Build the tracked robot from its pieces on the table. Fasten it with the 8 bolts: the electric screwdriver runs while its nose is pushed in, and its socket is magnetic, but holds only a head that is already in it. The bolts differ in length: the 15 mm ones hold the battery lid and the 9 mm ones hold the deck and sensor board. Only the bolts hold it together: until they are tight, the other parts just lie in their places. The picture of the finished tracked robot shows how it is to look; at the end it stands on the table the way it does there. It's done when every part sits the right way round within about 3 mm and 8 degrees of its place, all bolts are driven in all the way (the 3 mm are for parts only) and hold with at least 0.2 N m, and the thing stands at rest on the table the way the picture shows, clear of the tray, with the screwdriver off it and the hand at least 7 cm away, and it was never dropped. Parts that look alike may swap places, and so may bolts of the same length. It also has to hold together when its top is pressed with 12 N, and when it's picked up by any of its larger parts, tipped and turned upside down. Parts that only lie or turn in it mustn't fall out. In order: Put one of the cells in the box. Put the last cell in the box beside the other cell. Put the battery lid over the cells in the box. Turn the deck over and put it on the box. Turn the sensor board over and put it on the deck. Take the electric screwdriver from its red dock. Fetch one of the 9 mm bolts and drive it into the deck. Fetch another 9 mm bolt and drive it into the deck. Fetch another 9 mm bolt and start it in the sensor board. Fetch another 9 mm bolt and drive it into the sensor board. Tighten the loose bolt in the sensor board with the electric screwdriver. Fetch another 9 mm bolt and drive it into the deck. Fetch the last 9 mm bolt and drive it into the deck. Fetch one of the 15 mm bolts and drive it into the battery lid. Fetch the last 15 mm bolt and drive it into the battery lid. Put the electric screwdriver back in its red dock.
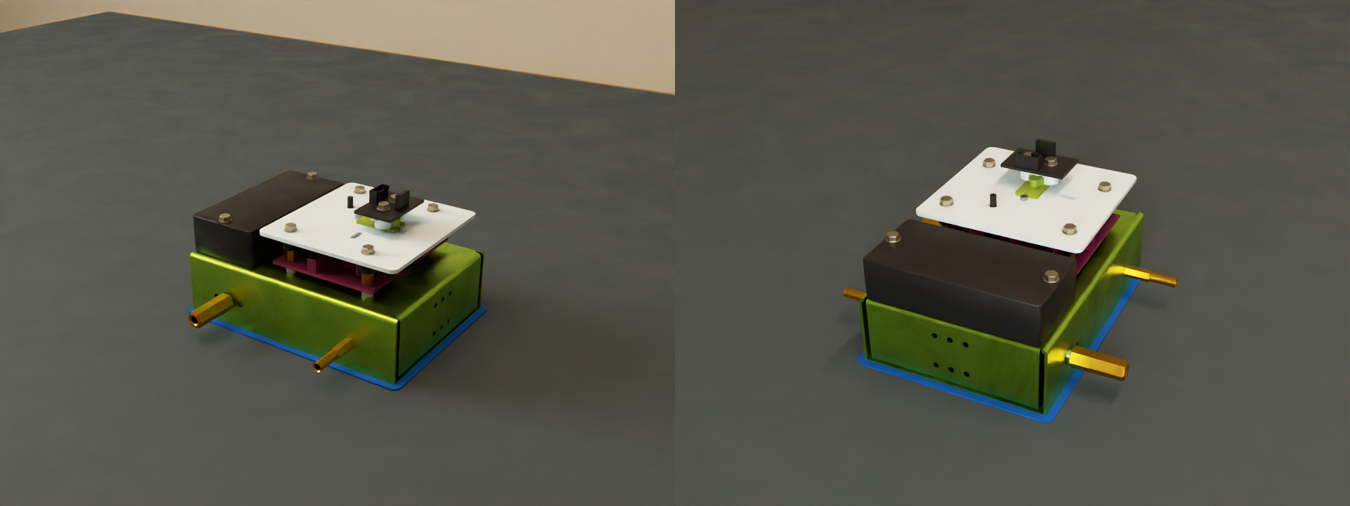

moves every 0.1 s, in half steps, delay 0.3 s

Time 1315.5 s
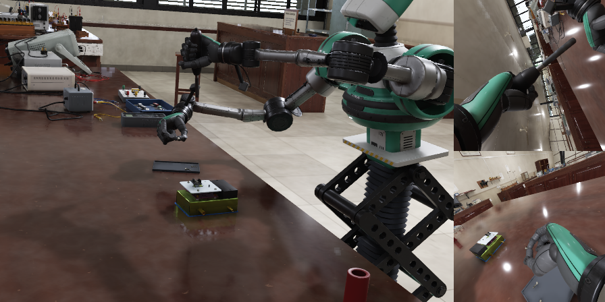C515 R475612674540549422415489449000t518540606i519553608m507544568r490541559l479540554e558599742 L471549658406526479527523407000t535435603i520461566m506462566r491466562l478468559e578534581

R513482482472508485500
R513482482474508483500
R513484482474508483500 Lr498492493
R513484482472508485500
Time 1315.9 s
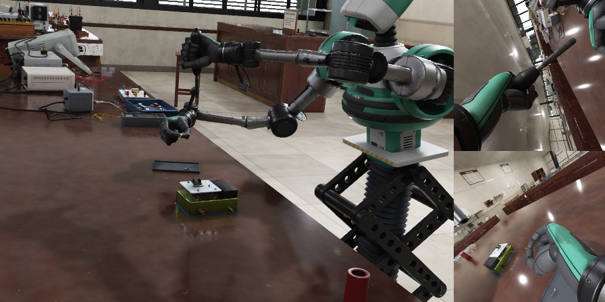C515 R478608669540527412411489456000t518540606i519553607m507544568r490541559l479540554e562603739 L472549658406526479527523407000t535435603i520461566m506462566r491466562l478468559e578534581

R513484482474508483500
R513484482474508483500i500497499 Li500494492
R514484479474510483500
R515484478474510483500e533518480
